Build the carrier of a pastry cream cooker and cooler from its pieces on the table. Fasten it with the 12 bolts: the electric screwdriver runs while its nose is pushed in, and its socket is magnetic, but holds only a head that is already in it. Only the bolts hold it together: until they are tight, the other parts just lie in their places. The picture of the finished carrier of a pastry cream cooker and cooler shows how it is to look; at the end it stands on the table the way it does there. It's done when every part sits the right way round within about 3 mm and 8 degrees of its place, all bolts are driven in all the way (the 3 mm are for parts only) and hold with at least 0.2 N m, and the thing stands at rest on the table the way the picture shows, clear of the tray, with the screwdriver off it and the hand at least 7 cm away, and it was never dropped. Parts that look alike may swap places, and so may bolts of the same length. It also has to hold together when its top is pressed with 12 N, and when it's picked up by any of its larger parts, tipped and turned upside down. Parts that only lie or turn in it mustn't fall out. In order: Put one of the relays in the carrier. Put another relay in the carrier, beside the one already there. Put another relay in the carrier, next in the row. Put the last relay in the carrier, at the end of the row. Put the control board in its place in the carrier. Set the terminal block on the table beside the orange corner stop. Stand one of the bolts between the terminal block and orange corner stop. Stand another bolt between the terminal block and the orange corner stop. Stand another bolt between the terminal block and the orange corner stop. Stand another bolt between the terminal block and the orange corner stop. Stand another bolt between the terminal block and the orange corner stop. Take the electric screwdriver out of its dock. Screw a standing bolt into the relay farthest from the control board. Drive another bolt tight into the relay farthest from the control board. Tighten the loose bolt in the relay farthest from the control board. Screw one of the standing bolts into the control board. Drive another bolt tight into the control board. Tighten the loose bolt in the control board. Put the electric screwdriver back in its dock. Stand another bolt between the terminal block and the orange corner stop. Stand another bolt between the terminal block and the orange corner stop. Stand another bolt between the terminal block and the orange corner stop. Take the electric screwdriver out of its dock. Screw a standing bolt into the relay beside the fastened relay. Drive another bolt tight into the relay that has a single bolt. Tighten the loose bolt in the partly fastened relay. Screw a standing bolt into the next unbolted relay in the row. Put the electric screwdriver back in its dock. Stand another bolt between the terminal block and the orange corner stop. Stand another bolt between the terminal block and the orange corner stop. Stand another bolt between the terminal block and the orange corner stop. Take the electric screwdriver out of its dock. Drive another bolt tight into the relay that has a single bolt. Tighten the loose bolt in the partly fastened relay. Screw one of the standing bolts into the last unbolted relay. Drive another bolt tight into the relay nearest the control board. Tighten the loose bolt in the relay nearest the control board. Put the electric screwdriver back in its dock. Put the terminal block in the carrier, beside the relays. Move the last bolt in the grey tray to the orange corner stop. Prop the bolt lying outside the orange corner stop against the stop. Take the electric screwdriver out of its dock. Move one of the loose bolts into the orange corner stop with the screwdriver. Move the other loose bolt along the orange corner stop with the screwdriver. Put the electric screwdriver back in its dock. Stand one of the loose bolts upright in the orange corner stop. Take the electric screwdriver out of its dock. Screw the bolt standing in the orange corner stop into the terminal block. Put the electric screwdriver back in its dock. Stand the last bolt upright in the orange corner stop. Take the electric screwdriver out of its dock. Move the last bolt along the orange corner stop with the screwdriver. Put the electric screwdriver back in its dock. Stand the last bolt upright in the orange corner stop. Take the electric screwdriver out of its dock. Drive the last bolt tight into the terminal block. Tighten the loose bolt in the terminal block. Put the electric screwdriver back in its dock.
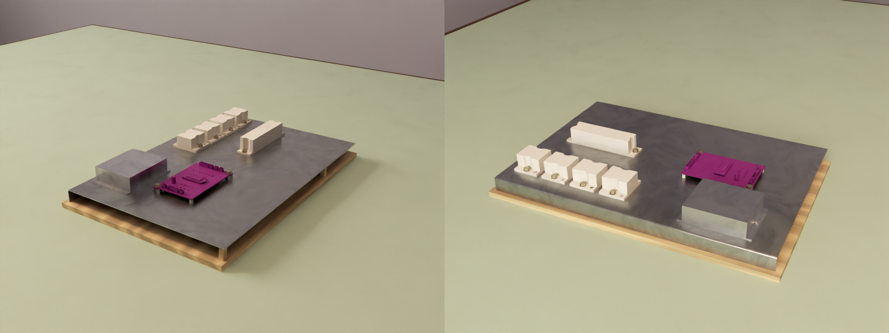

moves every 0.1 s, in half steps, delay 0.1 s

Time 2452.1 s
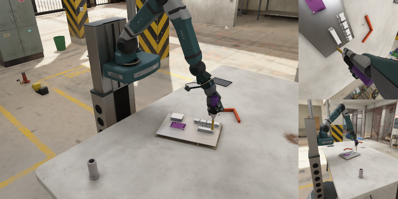C527 R577649499520552417557563553000t572592579i522551586m505544573e517524551

R435478422500522500500
R428482426500522500500
R419486431502522499500
R412490436500524500500
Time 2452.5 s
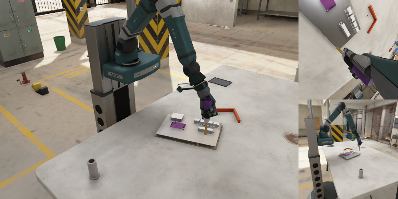C527 R562644483507552415565562543000t572592579i522551586m505544573e509521545

R409492439500524500500
R408494441501524502500
R408494443501522502500
R408494448500522500500
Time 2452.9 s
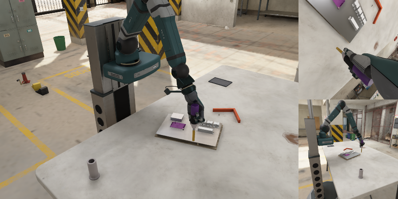C527 R543643470492552415571562532000t572592579i522551586m505544573e501520541

R406494448500524500500
R405494451502524499500
R403496453502524499500
R401496458500524500500
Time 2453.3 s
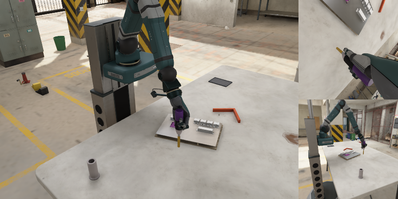C527 R520642458476553418576562518000t572592579i522551586m505544573e491519535

R398494463500522500500
R397494468501522502500
R395494468501524502500
R396494470500524500500
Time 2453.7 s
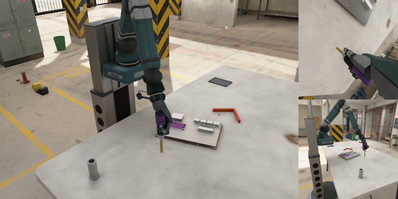C527 R498641450463552424578563505000t572592579i522551586m505544573e483519532

R400492475500524500500
R398492478502524499500
R397494478502522499500
R392494484501522502500
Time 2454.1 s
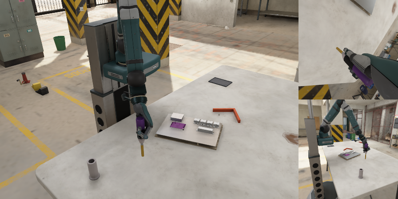C527 R479640446452553430578562493000t572592579i522551586m505544573e476519531

R389492489500522500500
R390490497500524500500
R391492505500524500500
R390492510501522502500
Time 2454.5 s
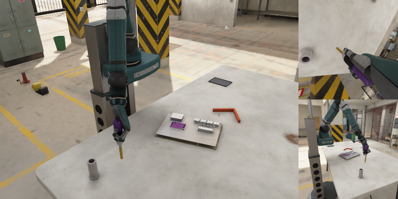C527 R455638443441553439576562480000t572592579i522551586m505544573e467519530

R391492514501522502500
R402492516500520500500
R415494517500518500500
R439502513502514499500
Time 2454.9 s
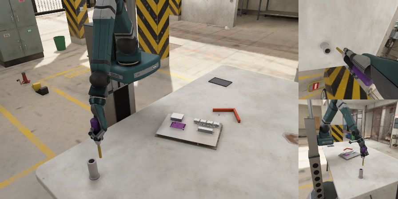C527 R431637447431552450571562467000t572592579i522551586m505544573e457519532

R463512508502508499500
R482510504500504500500
hold
hold
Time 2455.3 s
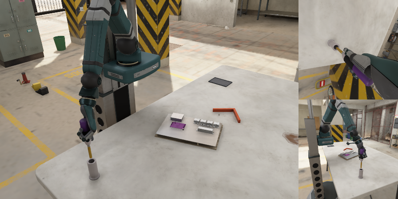C527 R423639448428552454569562463000t572592579i522551586m505544573e455520531

hold
hold
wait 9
R504500499
R506504498
